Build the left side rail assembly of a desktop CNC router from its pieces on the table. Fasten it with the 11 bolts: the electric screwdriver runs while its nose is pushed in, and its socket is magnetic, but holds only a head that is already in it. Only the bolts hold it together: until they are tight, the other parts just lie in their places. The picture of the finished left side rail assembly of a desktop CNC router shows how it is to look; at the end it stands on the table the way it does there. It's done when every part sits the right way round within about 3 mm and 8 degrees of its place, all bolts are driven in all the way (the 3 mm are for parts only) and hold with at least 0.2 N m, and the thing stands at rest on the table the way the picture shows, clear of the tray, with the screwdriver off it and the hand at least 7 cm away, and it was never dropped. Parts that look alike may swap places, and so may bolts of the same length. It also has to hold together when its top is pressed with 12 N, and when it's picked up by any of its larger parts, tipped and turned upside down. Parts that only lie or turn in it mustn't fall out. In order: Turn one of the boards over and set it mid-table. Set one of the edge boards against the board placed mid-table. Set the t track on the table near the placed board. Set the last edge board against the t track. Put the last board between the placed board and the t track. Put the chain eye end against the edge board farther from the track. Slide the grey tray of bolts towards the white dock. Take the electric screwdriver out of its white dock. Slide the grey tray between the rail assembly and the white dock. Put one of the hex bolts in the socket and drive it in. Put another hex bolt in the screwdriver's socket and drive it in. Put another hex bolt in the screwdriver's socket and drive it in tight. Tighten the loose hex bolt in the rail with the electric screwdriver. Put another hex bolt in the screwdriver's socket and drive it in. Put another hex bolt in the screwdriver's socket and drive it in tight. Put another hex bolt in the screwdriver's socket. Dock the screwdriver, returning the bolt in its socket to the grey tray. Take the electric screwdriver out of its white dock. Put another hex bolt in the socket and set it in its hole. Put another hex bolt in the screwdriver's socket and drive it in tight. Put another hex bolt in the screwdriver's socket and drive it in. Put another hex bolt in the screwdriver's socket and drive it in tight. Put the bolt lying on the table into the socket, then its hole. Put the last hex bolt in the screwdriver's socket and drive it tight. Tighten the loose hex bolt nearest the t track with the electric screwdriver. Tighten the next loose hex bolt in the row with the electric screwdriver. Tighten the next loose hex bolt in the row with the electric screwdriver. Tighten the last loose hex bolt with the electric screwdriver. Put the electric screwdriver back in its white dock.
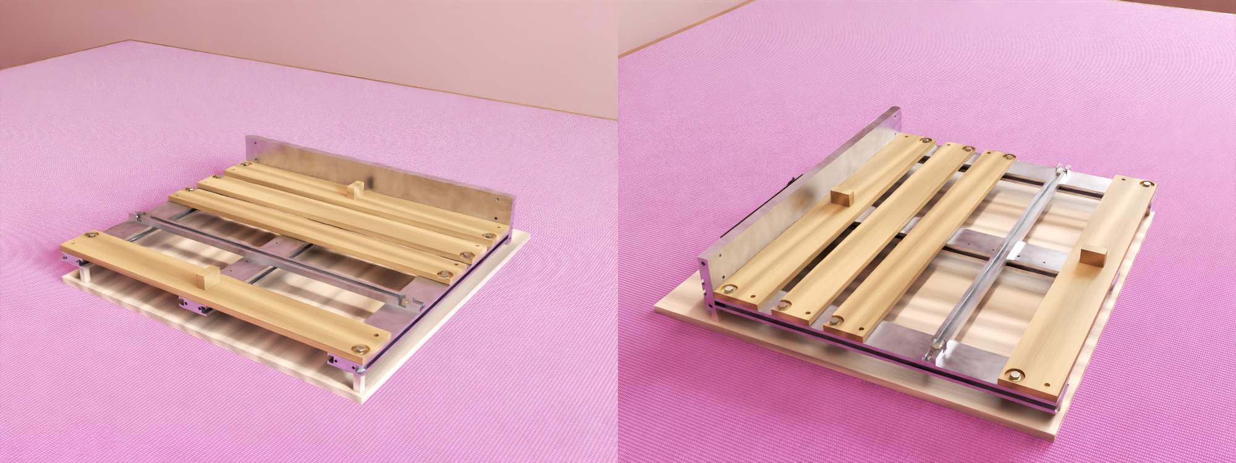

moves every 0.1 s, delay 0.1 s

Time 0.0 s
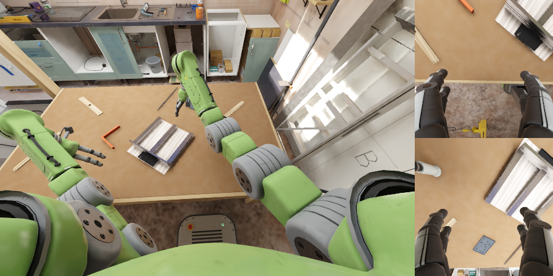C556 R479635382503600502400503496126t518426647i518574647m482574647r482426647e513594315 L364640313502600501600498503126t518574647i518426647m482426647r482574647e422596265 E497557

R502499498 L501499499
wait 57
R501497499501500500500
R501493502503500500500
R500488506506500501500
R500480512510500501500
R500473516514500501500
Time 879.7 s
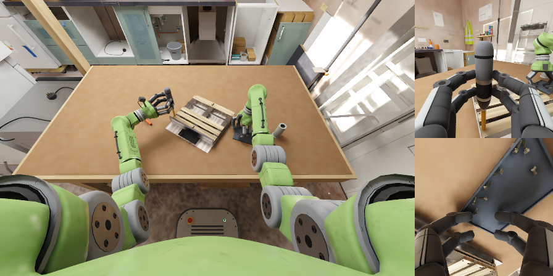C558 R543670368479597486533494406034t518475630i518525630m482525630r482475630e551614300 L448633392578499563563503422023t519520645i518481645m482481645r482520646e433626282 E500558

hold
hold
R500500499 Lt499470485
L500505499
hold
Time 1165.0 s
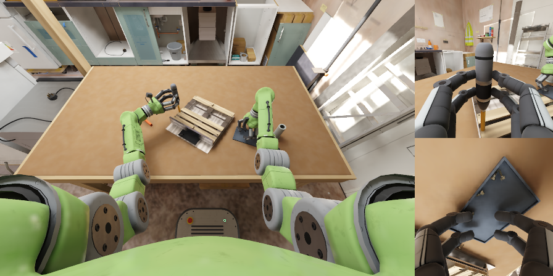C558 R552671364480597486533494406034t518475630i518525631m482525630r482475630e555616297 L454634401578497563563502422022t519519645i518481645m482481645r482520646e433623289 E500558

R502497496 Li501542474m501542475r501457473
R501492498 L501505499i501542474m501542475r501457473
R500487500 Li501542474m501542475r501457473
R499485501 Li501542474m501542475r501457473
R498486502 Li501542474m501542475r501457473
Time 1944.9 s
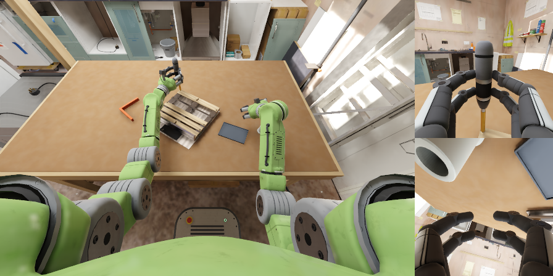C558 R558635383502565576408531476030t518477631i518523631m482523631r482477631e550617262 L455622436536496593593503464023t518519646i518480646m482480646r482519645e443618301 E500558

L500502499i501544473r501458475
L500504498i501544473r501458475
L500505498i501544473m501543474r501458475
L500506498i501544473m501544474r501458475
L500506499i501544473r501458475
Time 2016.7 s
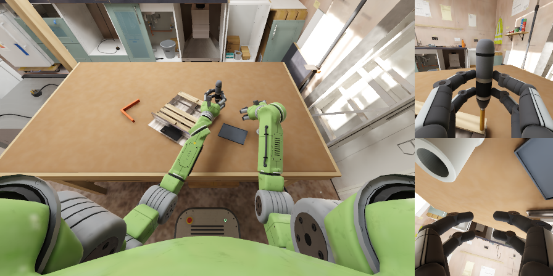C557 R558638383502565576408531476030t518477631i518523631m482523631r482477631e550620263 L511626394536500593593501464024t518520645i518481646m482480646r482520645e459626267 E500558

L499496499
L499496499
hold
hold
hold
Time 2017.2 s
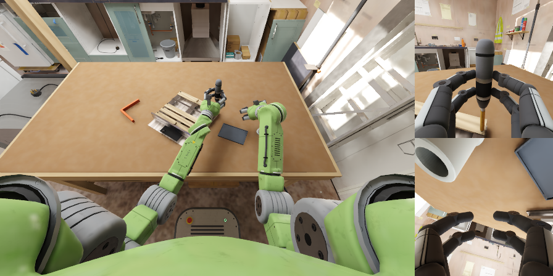C558 R558638383502565576408530476030t518477631i518523631m482523631r482477631e550620262 L511625394536501593593501464024t518520645i518480646m482480646r482520645e459625266 E500558

hold
hold
hold
L500498499
L500496499
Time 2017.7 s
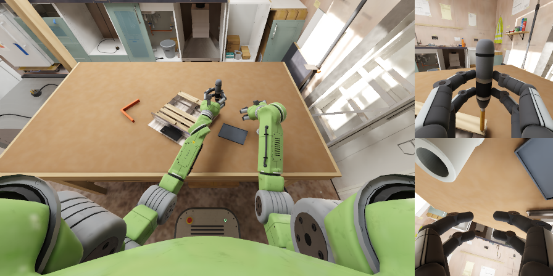C558 R558638383502565576408530476030t518477631i518523631m482523631r482477631e550620262 L511625394536501593593501464024t518520645i518480646m482480646r482520645e459625266 E500558

L500493499
L499489498501500499500
L499487498502500499500
L499491498502500499500
L499498498503500498500
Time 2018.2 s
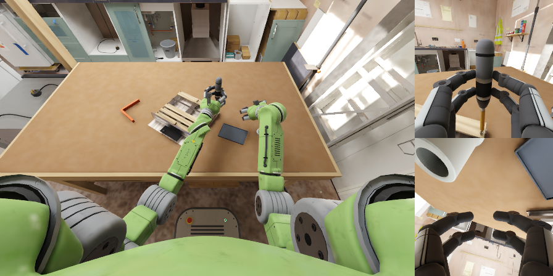C558 R558638383502565576408530476030t518477631i518523631m482523631r482477631e550620262 L511621393536499593593500464024t518520645i518480646m482480646r482520645e459624266 E500558

L499504498
L499506498
L499504498
hold
hold
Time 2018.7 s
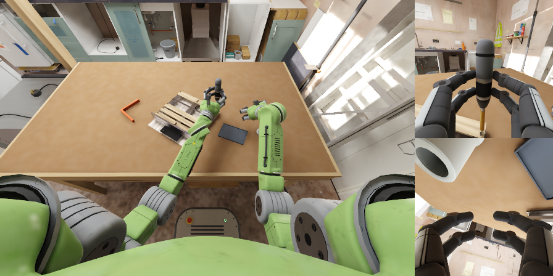C558 R558638383502565576408530476030t518477631i518523631m482523631r482477631e550620262 L511623393536497593593500464024t518520645i518480646m482480646r482520645e459626265 E500558

hold
Lt501470484
hold
hold
Lt500470484
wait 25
L499500497
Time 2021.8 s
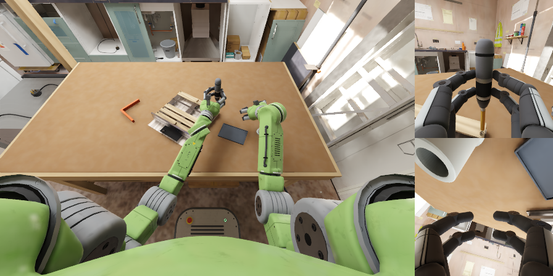C558 R558638383502565576408530476030t518477631i518523631m482523631r482477631e550620262 L511623393536496593593500464023t519520645i518480646m482480646r482520645e459627265 E500558

L499501497
L499502498
L499502499
L499502498
L500501498
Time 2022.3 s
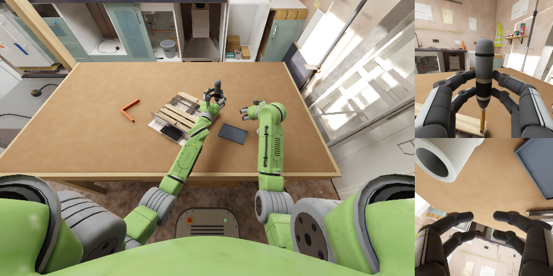C558 R558638383502565576408530476030t518477631i518523631m482523631r482477631e550620262 L510624392536496593593500464023t519520645i518480646m482480646r482520645e458627265 E500558

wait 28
Li500545471
hold
hold
hold
hold
hold
hold
L499499499
hold
L498499499
hold
hold
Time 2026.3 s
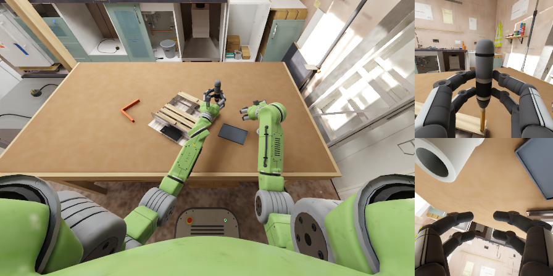C558 R558638383502565576408530476030t518477631i518523631m482523631r482477631e550620262 L510625392536496593593500464023t519520645i518480646m482480646r482520645e458628265 E500558

L500499499
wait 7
Lt499470484r501458476
Lr501458476
Lm501544473
hold
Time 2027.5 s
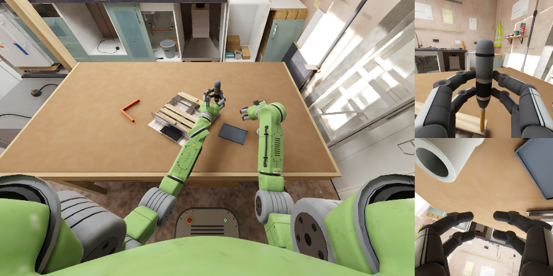C558 R558638383502565576408530476030t518477631i518523631m482523631r482477631e550620262 L510625392536496593593500464023t518520645i518480646m482480646r482520645e458628265 E500558

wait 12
Lt501470484
hold
hold
hold
hold
hold
hold
L499500499
L499503499
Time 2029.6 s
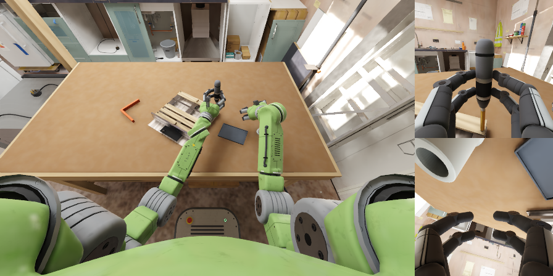C558 R558638383502565576408530476030t518477631i518523631m482523631r482477631e550620262 L510625392536496593593500464023t519520645i518480646m482480646r482520645e458628265 E500558

L500504500
L500505499
L499506498
L499507499
Lt499470484
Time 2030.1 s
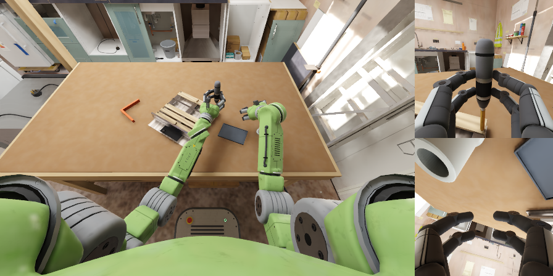C557 R558638383502565576408531476030t518477631i518523631m482523631r482477631e550620263 L510626393536496593593500464023t519520645i518480646m482480646r482520645e458629265 E500558

hold
hold
hold
Le500506500
Lr500459476
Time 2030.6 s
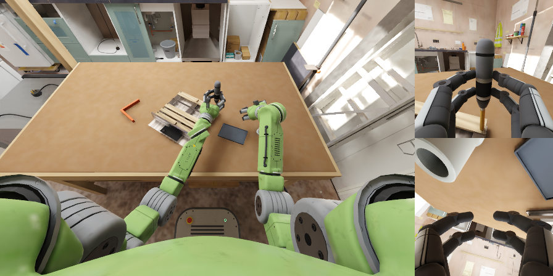C557 R558638383502565576408531476030t518477631i518523631m482523631r482477631e550620263 L510626393536496593593500464023t518520645i518480646m482480646r482520645e458629265 E500558

L499506499
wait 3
L499506499
hold
L499507499
hold
hold
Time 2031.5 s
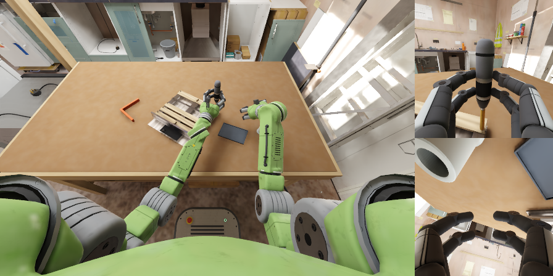C557 R558637383502565576408531476030t518477631i518523631m482523631r482477631e550620263 L510626393536495593593500464023t518520645i518480646m482480646r482520645e458629265 E500558

hold
hold
hold
L499507499
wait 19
Lt501470484
hold
hold
hold
L500507499t499470484
hold
hold
hold
hold
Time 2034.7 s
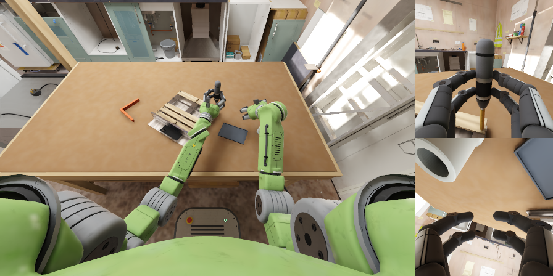C557 R558637383502565576408531476030t518477631i518523631m482523631r482477631e550620263 L510626393536495593593500464023t518520645i518481646m482480646r482519645e458630265 E500558

hold
hold
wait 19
L499505499
L499501499
L500498499
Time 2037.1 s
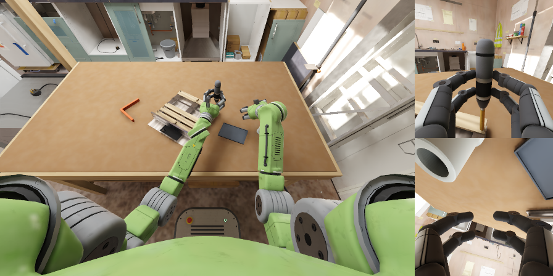C557 R558637383502565576408531476030t518477631i518523631m482523631r482477631e550620263 L510625393536495593593500464023t518520645i518480646m482480646r482519645e458629265 E500558

L500495499
L499494499
L499494499
hold
hold
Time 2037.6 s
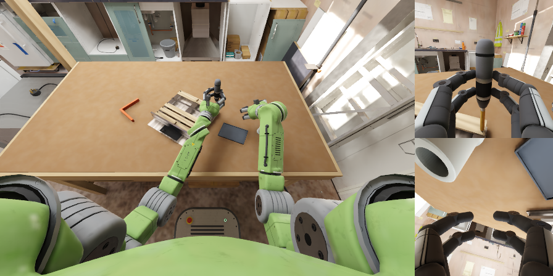C558 R558637383502565576408530476030t518477631i518523631m482523631r482477631e550620263 L510624392536497593593500464023t518520645i518480646m482480646r482520645e458628265 E500558

hold
Lr499459476
Lr499459476
Lr499459476
L500498499r499459476
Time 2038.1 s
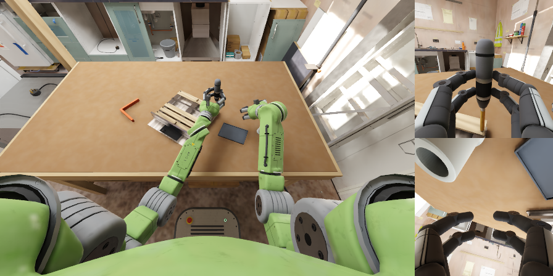C558 R558637383502565576408530476030t518477631i518523631m482523631r482477631e550620263 L510623392536497593593500464023t518520645i518480646m482480646r482520645e458628265 E500558

L500495499t501470484r499459476
L500492499m499544473r499459476
L500489499i499545471m499544473r499459476
L500490499t500470484i499545471
L500496500i499545471
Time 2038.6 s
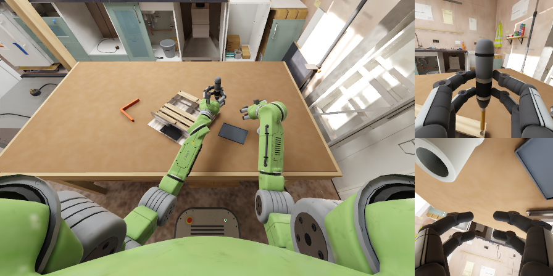C558 R558637383502565576408530476030t518477631i518523631m482523631r482477631e550620263 L510620392536496593593500464023t519520645i518480646m482480646r482520645e458627265 E500558

L500502500i499545471
L500505500
L500503499500500500500
L500501499
hold
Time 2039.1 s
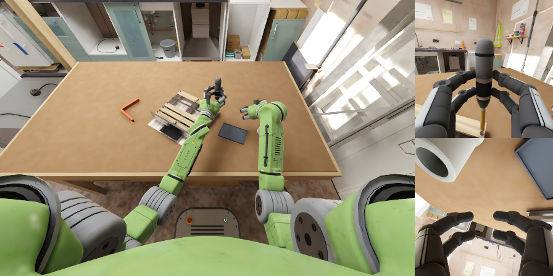C558 R558637383502565576408530476030t518477631i518523631m482523631r482477631e550620263 L511622393536497593593500464023t519520645i518480646m482480646r482520645e458627265 E500558

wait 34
L499499499
L498500498
L498501498
L499502498
L500502499t499470484
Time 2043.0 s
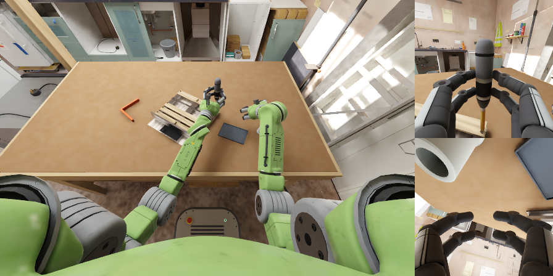C558 R558637383502565576408530476030t518477631i518523631m482523631r482477631e550620263 L510623393536497593593500464023t519520645i518480646m482480646r482520645e458627265 E500558

L500502499
L500501499
hold
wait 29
Lt501470484
L499499499
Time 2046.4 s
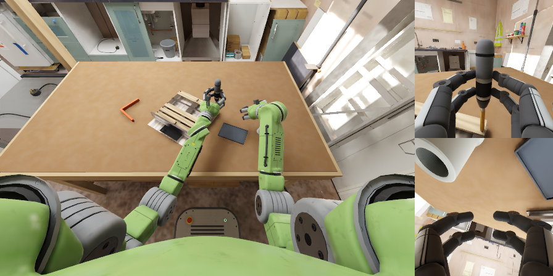C558 R558637383502565576408530476030t518477631i518523631m482523631r482477631e550620263 L510624393536497593593500464023t518520645i518480646m482480646r482520645e458628265 E500558

L499502498
L499504498
L500504499
L500505499
L500506499
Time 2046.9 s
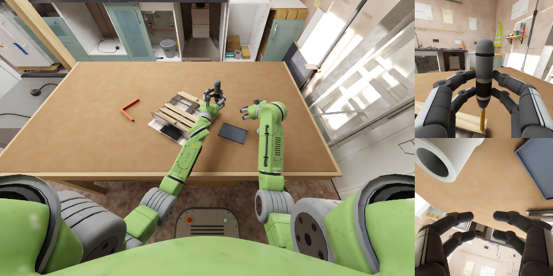C557 R558637383502565576408531476030t518477631i518523631m482523631r482477631e550620263 L510625393536496593593500464023t519520645i518480646m482480646r482520645e458629265 E500558

hold
hold
hold
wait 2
L499505499e500505499
hold
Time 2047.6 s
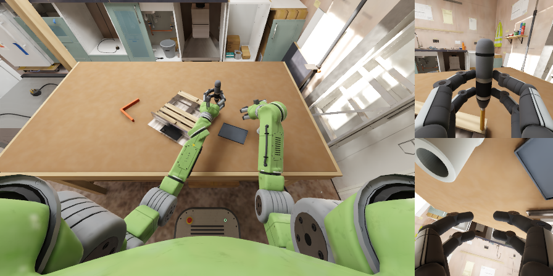C557 R558637383502565576408531476030t518477631i518523631m482523631r482477631e550620263 L510625393536496593593500464023t519520645i518480646m482480646r482520645e458629265 E500558

hold
L500505499
hold
hold
hold
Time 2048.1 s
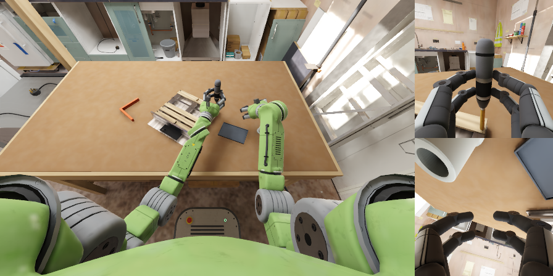C557 R558636383502565576408531476030t518477631i518523631m482523631r482477631e550620263 L510624393536496593593500464023t519520645i518480646m482480646r482519645e458629265 E500558

L499506499
hold
hold
L500506499
hold
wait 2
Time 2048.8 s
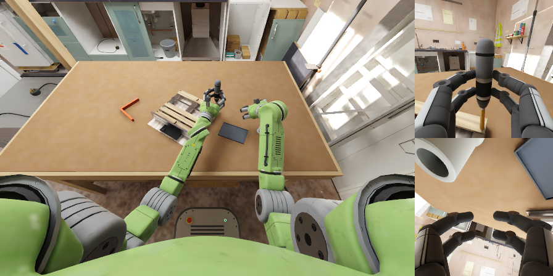C557 R558636383502565576408531476030t518477631i518523631m482523631r482477631e550620263 L510625393536496593593500464023t519520645i518480646m482480646r482519645e458629265 E500558

hold
hold
L499507499
hold
hold
L500506499
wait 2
L499507499
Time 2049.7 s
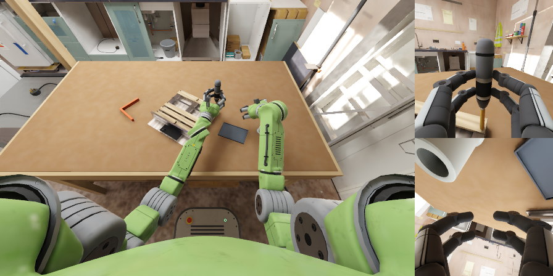C557 R558636383502565576408531476030t518477631i518523631m482523631r482477631e550620264 L510625393536496593593500464023t519520645i518480646m482480646r482519645e458629265 E500558

hold
hold
hold
hold
hold
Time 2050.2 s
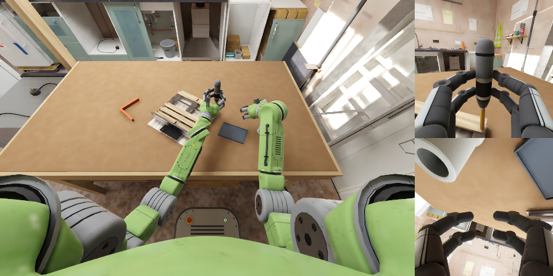C557 R558636383502565576408531476030t518477631i518523631m482523631r482477631e550620264 L510625393536496593593500464023t519520645i518480646m482480646r482520645e458629265 E500558

hold
hold
hold
hold
hold
hold
hold
hold
Lt499470485
hold
Lt499470484
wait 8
Lr500459477
hold
hold
hold
hold
L499503499
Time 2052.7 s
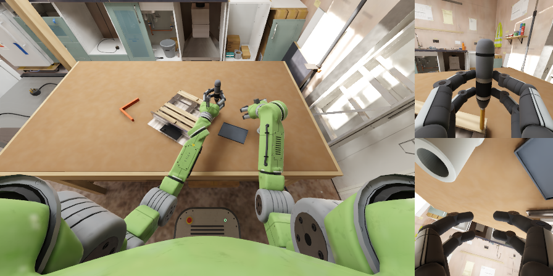C557 R558636383502565576408531476030t518477631i518523631m482523631r482477631e550620264 L510625393536496593593500464023t518520645i518481646m482480646r482519645e458629265 E500558

L499499499
L499496500
L499494500
hold
L500495498
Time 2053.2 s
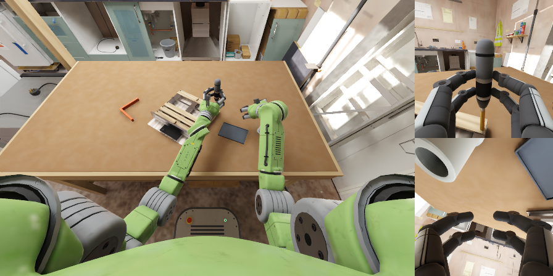C558 R558636383502565576408530476030t518477631i518523631m482523631r482477631e550620263 L510623392536497593593500464023t518520645i518480646m482480646r482520645e458628265 E500558

hold
hold
hold
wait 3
L500496499
L500493499
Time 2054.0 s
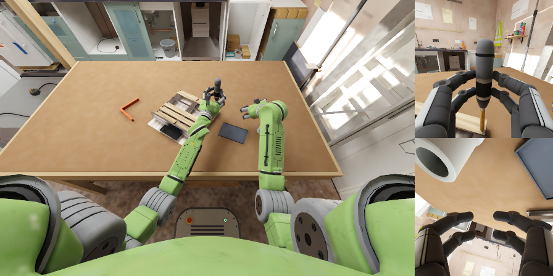C558 R558636383502565576408530476030t518477631i518523631m482523631r482477631e550620263 L510623392536497593593500464023t518520645i518480646m482480646r482520645e458628265 E500558

L500490499
L500488499
L501492500500500501500
L501499500t501470484
L500503500
